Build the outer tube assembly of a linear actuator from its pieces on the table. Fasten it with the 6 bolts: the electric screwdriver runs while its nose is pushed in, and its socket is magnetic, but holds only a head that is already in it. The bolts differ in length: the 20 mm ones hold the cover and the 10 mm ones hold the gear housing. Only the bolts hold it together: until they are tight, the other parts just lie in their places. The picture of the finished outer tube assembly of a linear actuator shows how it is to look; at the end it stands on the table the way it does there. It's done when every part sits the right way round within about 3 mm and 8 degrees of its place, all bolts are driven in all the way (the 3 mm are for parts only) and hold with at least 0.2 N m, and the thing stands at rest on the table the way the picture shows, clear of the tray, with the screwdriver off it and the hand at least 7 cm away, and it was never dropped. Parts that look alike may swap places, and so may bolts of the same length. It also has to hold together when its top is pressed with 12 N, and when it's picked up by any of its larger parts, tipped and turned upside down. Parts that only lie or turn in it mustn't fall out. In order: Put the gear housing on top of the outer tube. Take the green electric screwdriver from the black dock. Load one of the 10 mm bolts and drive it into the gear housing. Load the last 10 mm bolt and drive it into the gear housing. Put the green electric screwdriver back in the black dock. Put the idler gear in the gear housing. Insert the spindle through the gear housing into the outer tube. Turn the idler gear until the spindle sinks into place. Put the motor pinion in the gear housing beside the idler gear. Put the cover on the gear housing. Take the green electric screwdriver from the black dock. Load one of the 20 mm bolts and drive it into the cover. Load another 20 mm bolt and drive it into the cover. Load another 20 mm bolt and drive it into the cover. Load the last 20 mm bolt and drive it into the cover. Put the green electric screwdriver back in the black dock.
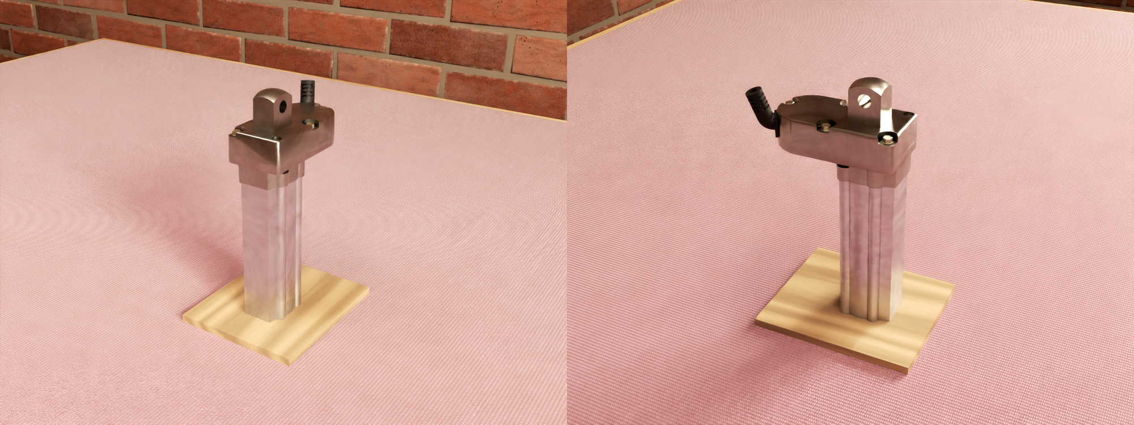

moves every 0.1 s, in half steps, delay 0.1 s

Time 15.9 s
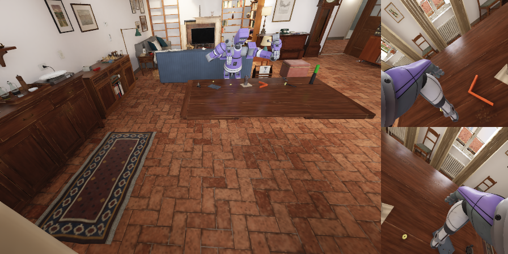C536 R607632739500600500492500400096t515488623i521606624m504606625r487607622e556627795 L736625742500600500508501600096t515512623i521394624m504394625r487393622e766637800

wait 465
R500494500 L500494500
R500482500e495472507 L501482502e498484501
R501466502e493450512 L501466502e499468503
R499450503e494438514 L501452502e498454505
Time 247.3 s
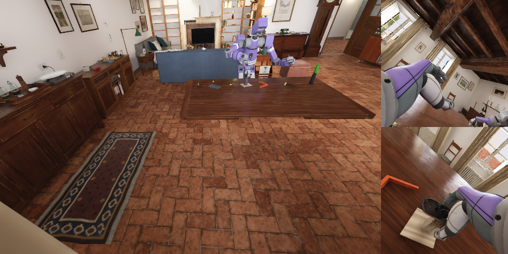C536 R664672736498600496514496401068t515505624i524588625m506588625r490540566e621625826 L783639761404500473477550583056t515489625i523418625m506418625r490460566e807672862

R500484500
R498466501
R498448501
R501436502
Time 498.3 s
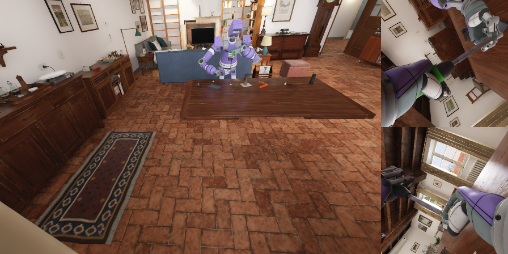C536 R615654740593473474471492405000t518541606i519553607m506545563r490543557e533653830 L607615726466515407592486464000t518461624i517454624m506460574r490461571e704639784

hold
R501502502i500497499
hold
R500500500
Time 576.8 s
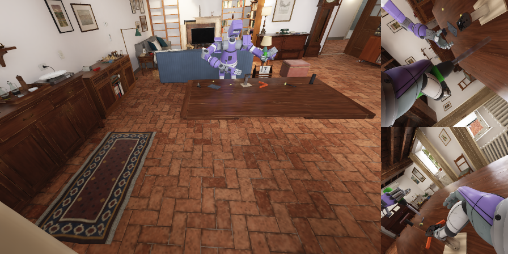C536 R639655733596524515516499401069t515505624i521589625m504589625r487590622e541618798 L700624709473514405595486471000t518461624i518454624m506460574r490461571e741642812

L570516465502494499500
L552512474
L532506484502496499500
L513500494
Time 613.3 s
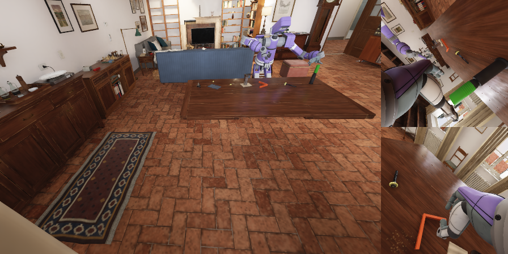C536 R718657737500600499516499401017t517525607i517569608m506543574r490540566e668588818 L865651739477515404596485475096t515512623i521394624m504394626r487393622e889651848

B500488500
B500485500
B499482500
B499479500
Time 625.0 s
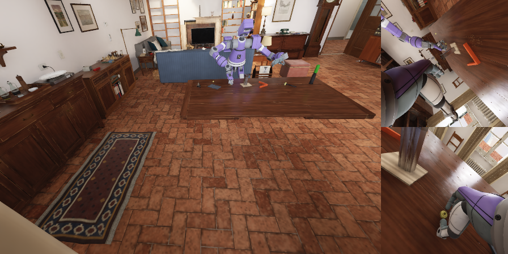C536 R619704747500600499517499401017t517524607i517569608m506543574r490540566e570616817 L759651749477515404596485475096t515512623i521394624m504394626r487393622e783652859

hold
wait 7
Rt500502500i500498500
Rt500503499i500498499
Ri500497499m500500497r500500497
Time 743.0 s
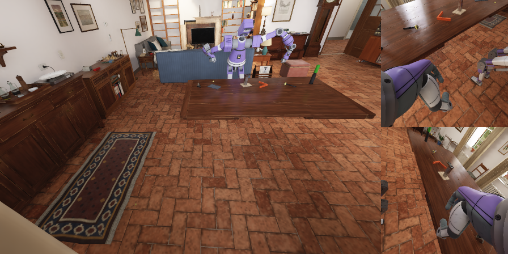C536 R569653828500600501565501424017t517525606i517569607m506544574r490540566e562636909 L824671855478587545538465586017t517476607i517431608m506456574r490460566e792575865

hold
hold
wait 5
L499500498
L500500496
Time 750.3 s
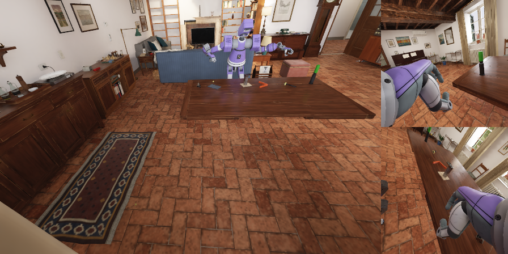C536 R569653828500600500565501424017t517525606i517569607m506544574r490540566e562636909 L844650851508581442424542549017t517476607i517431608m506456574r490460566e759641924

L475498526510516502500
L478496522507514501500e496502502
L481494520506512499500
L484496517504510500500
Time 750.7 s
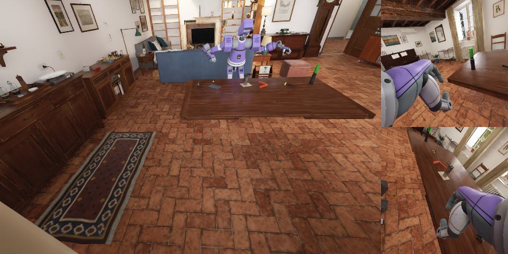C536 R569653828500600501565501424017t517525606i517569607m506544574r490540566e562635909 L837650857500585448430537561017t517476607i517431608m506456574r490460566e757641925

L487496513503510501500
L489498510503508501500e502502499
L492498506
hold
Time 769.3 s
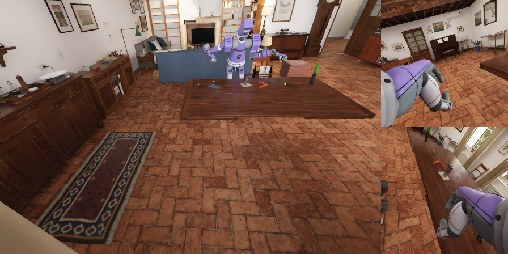C536 R569653828500600501565501424017t517525606i517569607m506544574r490540566e561636909 L840674868531586460407536505017t517476607i517431608m506456574r490460566e737661918

L511500513502462499500
L509502513503464501500
L510500511501464502500
L510500511500464500500
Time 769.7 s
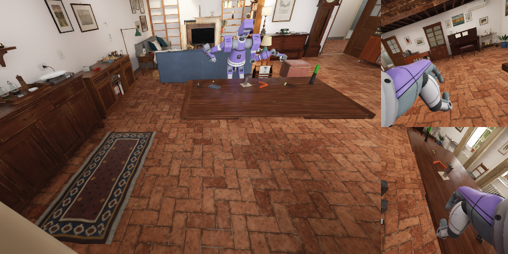C536 R569653828500600501565501424017t517525606i517569607m506544574r490540566e561636909 L843674872540587471409535479017t517476607i517431608m506456574r490460566e736669908

L509500509502464499500
L508500507502468499500
L507500505500476500500
L504500504500484500500
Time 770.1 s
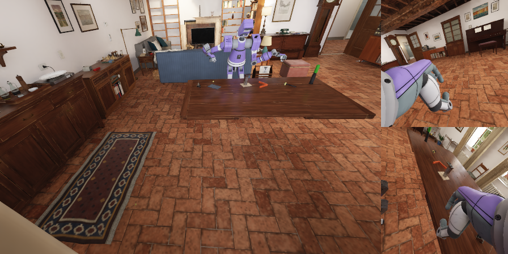C536 R569653828500600501565501424017t517525606i517569607m506544574r490540566e561636909 L845674874547586481417536458017t517476607i517431608m506456574r490460566e738675897

hold
hold
hold
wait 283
R499508503499504498500
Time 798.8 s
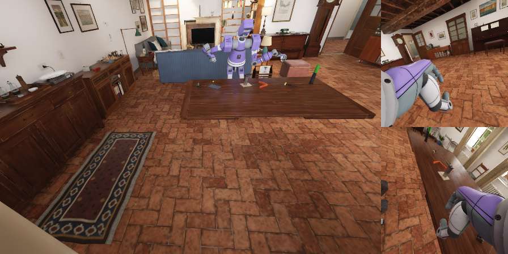C536 R569653828500600501565501424017t517525606i517569607m506544574r490540566e561636909 L845674875548586483419536454017t517476607i517431608m506456574r490460566e739676894

R498520505499508494500
R495536509496516488500
R494548514497522484500
R492558520495528480500
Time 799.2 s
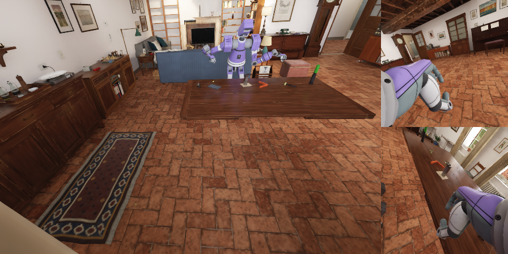C536 R569657829504600499560497420017t517525606i517569607m506544574r490540566e565639912 L845674875548586483419536454017t517476607i517431608m506456574r490460566e739676894

R492564520495530480500
R492566520495530480500
R492566520496528478500
R492568520496530478500
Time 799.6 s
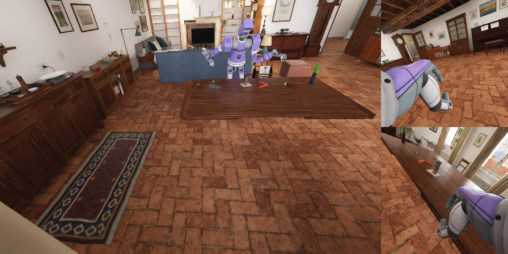C536 R567670833518598494540487409017t517525606i517569607m506544574r490540566e576647919 L845674875548586483419536454017t517476607i517431608m506456574r490460566e739676894

R492566520495530480500
R494564519495530480500
R494564519495530480500
R494568519497530479500
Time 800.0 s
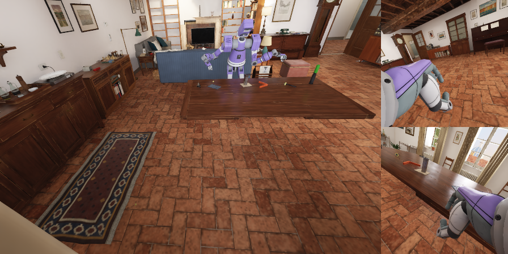C536 R566685836532594485517478404017t517525606i517569607m506544574r490540566e589654923 L845674875548586483419536454017t517476607i517431608m506456574r490460566e739676894

R495568521497530479500
R495568521496530478500
R492568520494530479500
R493568521495532480500
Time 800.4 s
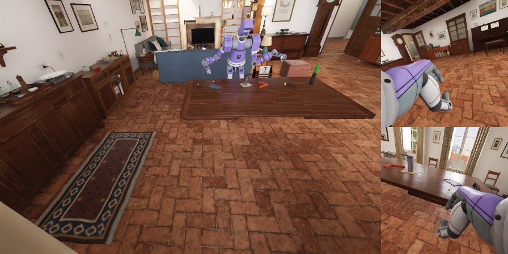C536 R565699840542587474491475404017t517525606i517569607m506544574r490540566e600660924 L845674875548586483419536454017t517476607i517431608m506456574r490460566e739676894

R495566521497530479500
R495566521497530479500
R495568521497530479500
R495568522497530479500
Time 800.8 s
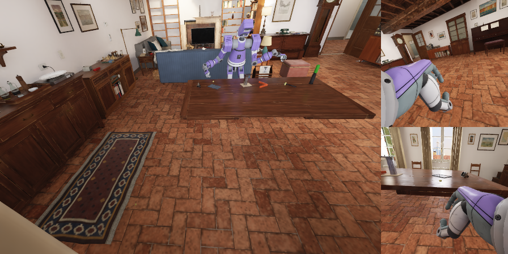C536 R564713844548578460466475409017t517525606i517569607m506544574r490540566e608666921 L845674875548586483419536454017t517476607i517431608m506456574r490460566e739676894

R495568521497530479500
R495566521495530480500
R495568522495532480500
R495566521497530479500
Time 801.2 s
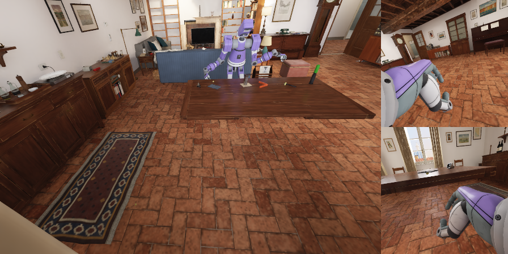C536 R563727848549569447443479420017t517525606i517569607m506544574r490540566e613670916 L845674875548586483419536454017t517476607i517431608m506456574r490460566e739676894

R496568520497530479500
R496566520497530479500
R497568521497530479500
R496564520497528481500
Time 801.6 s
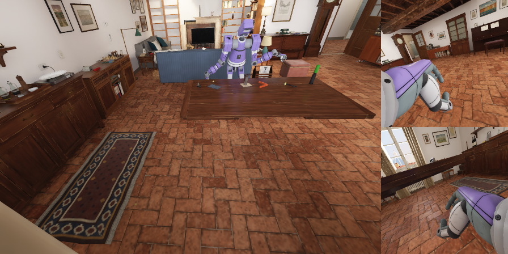C536 R562741852546559434424487436017t517525606i517569607m506544574r490540566e615675909 L845674875548586483419536454017t517476607i517431608m506456574r490460566e739676894

R496562520497528481500
R496552515498524483500
R499540512498518487500
R498522505499510494500
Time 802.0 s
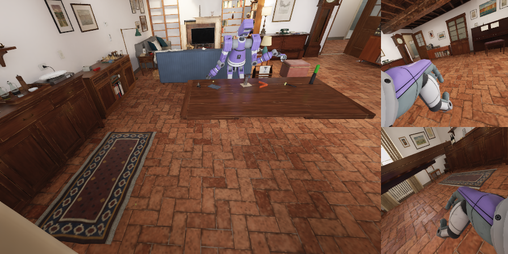C536 R561753855539551424412498453017t517525606i517569607m506544574r490540566e611678901 L845674875548586483419536454017t517476607i517431608m506456574r490460566e739676894

hold
hold
hold
hold
hold
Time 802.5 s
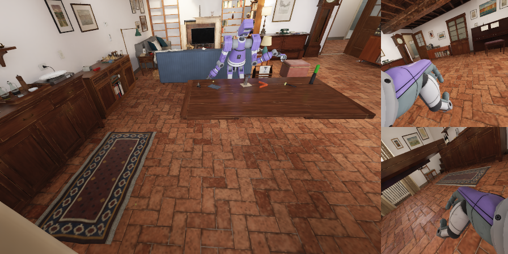C536 R561756856537550422410500457017t517525606i517569607m506544574r490540566e609678899 L845674875548586483419536454017t517476607i517431608m506456574r490460566e739676894

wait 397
L499500498
L499500485498502501500
L499502458495508503500
L498502423491516504500
L492500388487524506500
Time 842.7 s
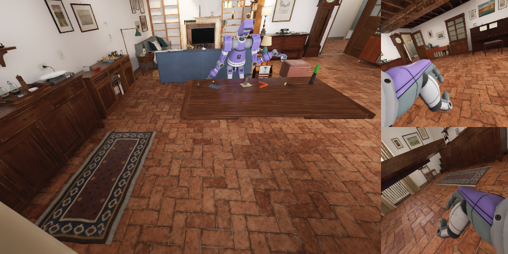C536 R561756856537550422410500457017t517525606i517569607m506544574r490540566e609678899 L845674871547586481418534455017t517476607i517431608m506456574r490460566e740677892

L483494357485532505500
L470484330483540506500
L454472304479546508500
L434458289479552508500
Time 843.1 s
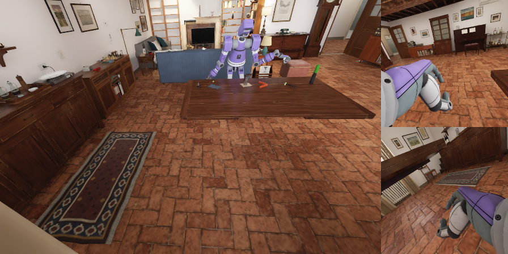C536 R561756856537550422410500457017t517525606i517569607m506544574r490540566e609678899 L841673840536585462408527472017t517476607i517431608m506456574r490460566e745678883

L410444286480558505500
L386428287482564504500
L361416296485570501500
L343410319489572496500e546468422
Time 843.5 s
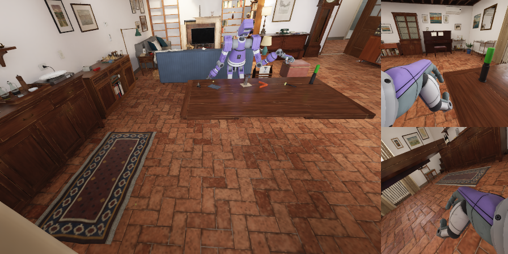C536 R561756856537550422410500457017t517525606i517569607m506544574r490540566e609678899 L823661793512579440403521508017t517476607i517431608m506456574r490460566e753677866

L324408342495574494500
L319416377499572489500
L315424406504572485500e544450427
L319438436509568482500
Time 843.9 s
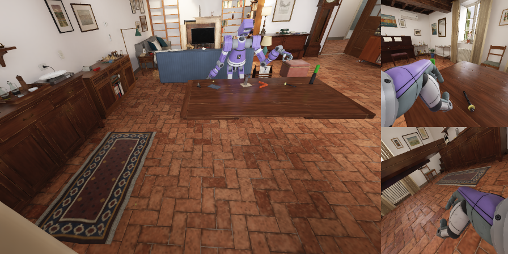C536 R561756856537550422410500457017t517525606i517569607m506544574r490540566e608678899 L787642759484578439420527554017t517476607i517431608m506456574r490460566e763669849

L332456462512564479500e540442440
L351476487514560475500e538440450
L374494507520552472500e536440460
L399508521522544473500e531440464
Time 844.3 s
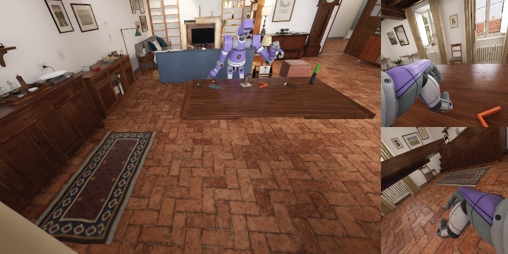C536 R561756856537550422410500457017t517525606i517569607m506544574r490540566e608678899 L750633750473586457458530586017t517476607i517431608m506456574r490460566e772657836

L420516528524540472500e529442472
L441524534524534472500e526448480
L461526535522526476500e524452486
L475528535521522479500e522458491
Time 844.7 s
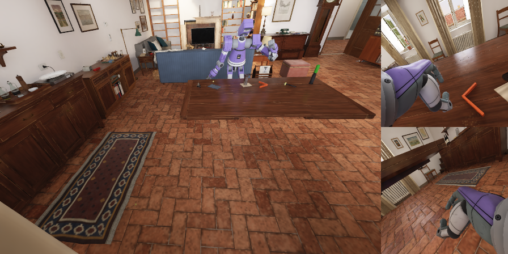C536 R561756856537550422410500457017t517525606i517569607m506544574r490540566e608677899 L733636756484597480490519598017t517476607i517431608m506456574r490460566e778644830

L486524531520518481500e517464494
L494520528517512485500e513470496
L497516521513508489500e510478497
L498512514510506493500
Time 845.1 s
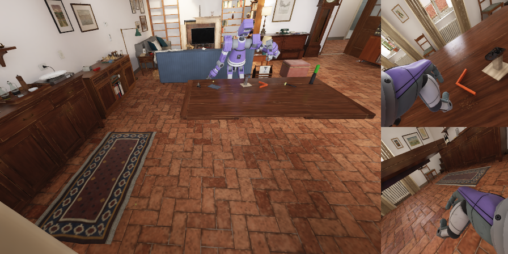C536 R561756856537550422410500457017t517525606i517569607m506544574r490540566e609678899 L730642763496600495505505600017t517476607i517431608m506456574r490460566e782637829

L499504507
L499502503502500499500
hold
hold
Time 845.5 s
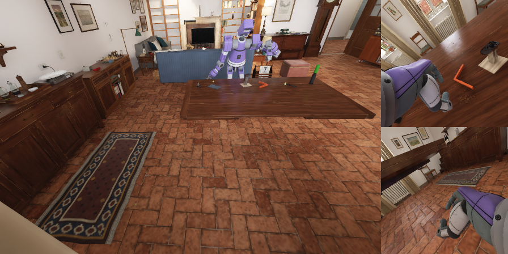C536 R561756856537550422410500457017t517525606i517569607m506544574r490540566e609678899 L729644765500600499507501600017t517476607i517431608m506456574r490460566e782636828

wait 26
R498496501
R496486502497496499500
R496470500493490495500e484488512
R495452498488484490500
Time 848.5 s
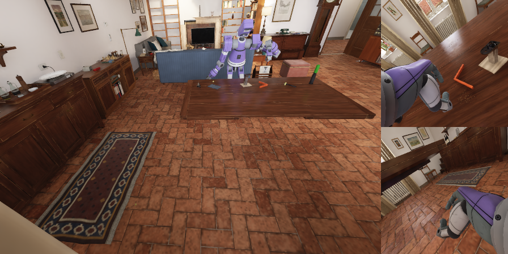C536 R560755856538549422410500456017t517525606i517569607m506544574r490540566e609678900 L729644765500600499507501600017t517476607i517431608m506456574r490460566e782636828

R496432497486476485500e478478533
R510418497484468477500
R526406494484460468500e473468549
R547400490488450461500
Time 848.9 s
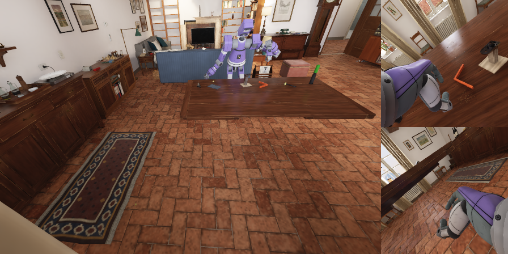C536 R561741856556537426419505441017t517525606i517569607m506544574r490540566e605674906 L729644765500600499507501600017t517476607i517431608m506456574r490460566e782635828

R565404488497442457500e465460546
R577414484506438457500
R583428479516434465500
R581448474522434482500
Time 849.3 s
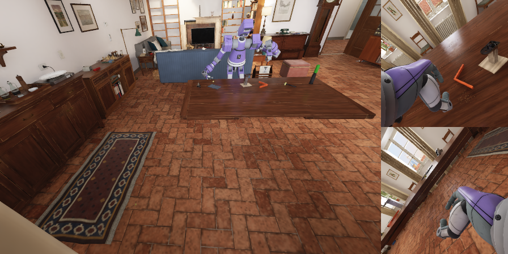C536 R576720854588514455453523415017t517525606i517569607m506544574r490540566e598666916 L729643765500600499507501600017t517476607i517431608m506456574r490460566e782635828

R573464462529436504500e463482498
R552482447528444529500e469492486
R525492434519454551500e469498477
R506490426510460564500e467500474
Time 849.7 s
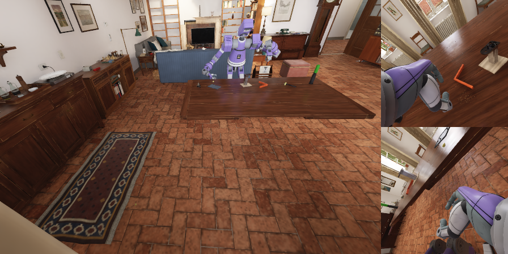C536 R591713848598519501492542409017t517525606i517569607m506544574r490540566e591661917 L729643765500600499507501600017t517476607i517431608m506456574r490460566e782635828

R488470421497468571500e469500477
R471436427483476569500e475494486
R456400443468478562500e479490495
R452376466462476554500e483486502
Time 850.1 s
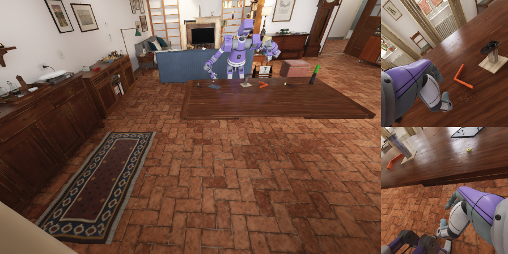C536 R588707834574563521495538407017t517525606i517569607m506544574r490540566e585661912 L729644765500600499507501600017t517476607i517431608m506456574r490460566e782635828

R457368485461474553500e487486506
R470378502468474549500e491484509
R480394510477476547500e490486507
R487408513479478544500
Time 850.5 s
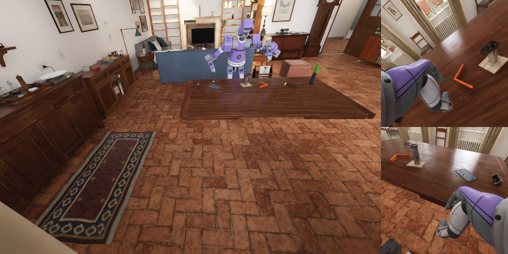C536 R578682829540591511503511401017t517525606i517569607m506544574r490540566e582658913 L729644765500600499507501600017t517476607i517431608m506456574r490460566e782635828

R492424515485482538500e492490506
R495440518490484534500
R498458514493488526500
R498470510495492518500
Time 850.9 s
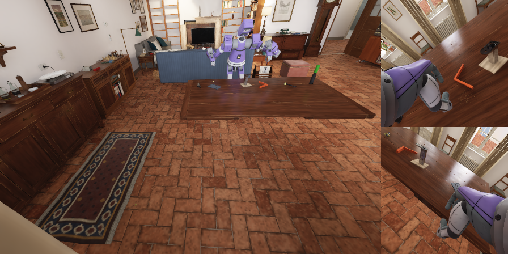C536 R575665831509600502515501401017t517525606i517569607m506544574r490540566e580655914 L730644765500600499507501600017t517476607i517431608m506456574r490460566e782635828

R500482504498496510500
R501494502500498504500
hold
hold
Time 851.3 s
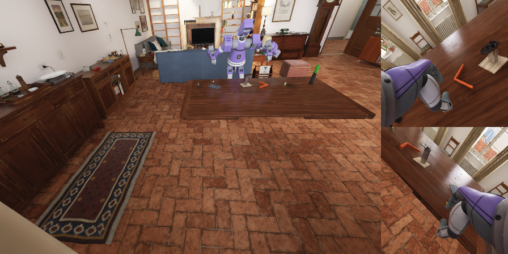C536 R574661833500600500518500402017t517525606i517569607m506544574r490540566e579654915 L729644765500600499507501600017t517476607i517431608m506456574r490460566e782635828

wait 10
R501500497
R506500486498498496500
R515498468496498493500
R525496447495496489500
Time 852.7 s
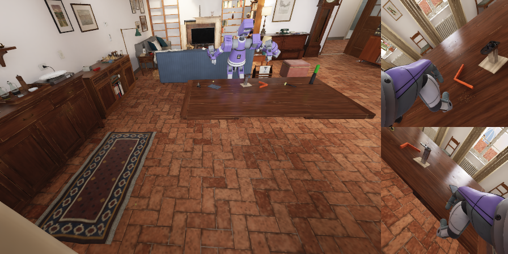C536 R575661832500600500519500402017t517525606i517569607m506544574r490540566e578654914 L729644765500600499507501600017t517476607i517431608m506456574r490460566e782635828

R534496430493494486500
R542490419495492485500
R547484414495490485500e446488426
R549478413496490488500
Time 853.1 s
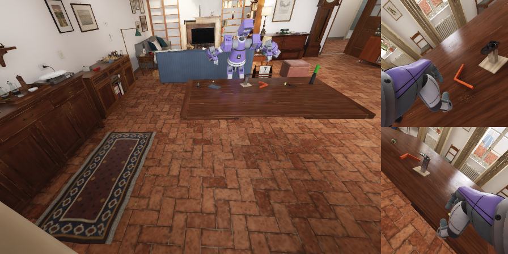C536 R583660818510599497523495403017t517525606i517569607m506544574r490540566e570653904 L729644765500600499507501600017t517476607i517431608m506456574r490460566e782635828

R549474413496492491500
R549466413497494495500
R547464419499494498500
R534468438501498502500
